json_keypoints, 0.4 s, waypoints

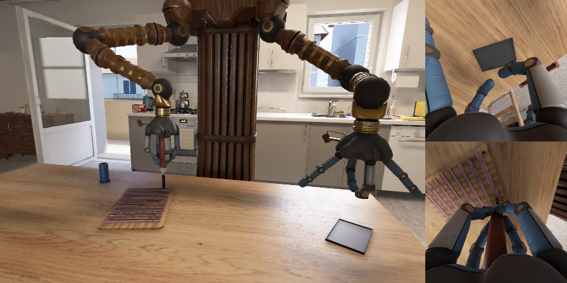R 495 -158 139, 3 -2 -100, -60 80 -3, 20, tips 0 -20 179, 20 -8 178, 8 20 176, -18 7 176. L 652 500 130, 0 0 -100, -100 0 0, 19, tips 0 19 163, 146 0 158, 0 -19 163, -146 0 158. Base. Camera 1362 241 408, -96 -21 -20, -22 98 1
{"right": {"points": [491.9, -155.3, 258.6, 507.4, -173.5, 139.3, 483.4, -141.6, 138.1], "thumb": [0.0, -19.7, 178.7], "index": [19.7, -7.9, 177.5], "middle": [8.2, 19.8, 176.1], "ring": [-18.0, 7.1, 175.7]}, "left": {"points": [651.7, 501.1, 250.3, 632.3, 500.5, 130.3, 671.1, 500.5, 130.3], "thumb": [0.0, 19.4, 163.1], "index": [145.9, 0.0, 157.6], "middle": [0.0, -19.0, 162.8], "ring": [-145.8, -0.1, 157.6]}, "base": [0.0, 0.0, 0.000]}

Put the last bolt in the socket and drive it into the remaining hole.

{"right": {"points": [490.8, -154.4, 265.7, 502.0, -166.4, 146.1, 486.8, -146.1, 145.3], "thumb": [1.0, 8.2, 160.7], "index": [-20.3, 3.1, 147.6], "middle": [-0.7, -19.1, 146.2], "ring": [18.0, -2.8, 148.7]}, "left": {"points": [651.8, 501.0, 250.4, 632.3, 500.4, 130.4, 671.2, 500.4, 130.4], "thumb": [0.0, 19.1, 163.0], "index": [146.6, 0.0, 157.5], "middle": [0.0, -18.3, 162.8], "ring": [-145.7, -0.1, 157.6]}, "base": [-0.2, 0.0, 0.000]}
